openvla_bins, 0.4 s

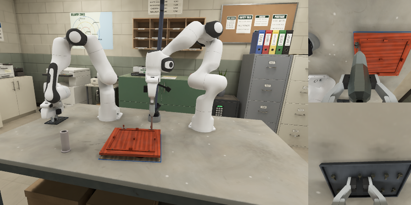R -740 125 1320, -3 97 26, 13 -25 96, 11. L -11 -18 1068, -3 97 25, -4 25 -97, 34. Camera 494, 3 -97 -25

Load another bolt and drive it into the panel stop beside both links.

128 127 128 128 128 128 1 129 121 126 128 128 128 0
